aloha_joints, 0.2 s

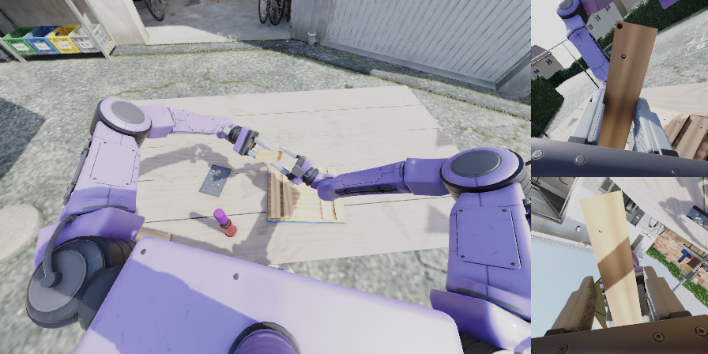R joints 98 18 35 98 -93 63 -70, 517 57 928, 42 91 1, -64 30 -71, 58. L joints 97 32 40 72 60 -106 38, 481 93 976, -43 -90 -1, -64 31 -71, 37. Torso joints 763. Base. Camera 116 15 1463, 49 11 -86, 22 -97 0
[1.693, 0.554, 0.698, 1.263, 1.046, -1.842, 0.655, 0.39, 1.706, 0.321, 0.615, 1.718, -1.623, 1.099, -1.221, 0.62, 0.763, 0.000, 0.000, 0.000]

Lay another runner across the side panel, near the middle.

[1.693, 0.554, 0.698, 1.262, 1.046, -1.842, 0.655, 0.29, 1.705, 0.320, 0.615, 1.716, -1.623, 1.099, -1.220, 0.20, 0.764, 0.000, 0.000, 0.000]
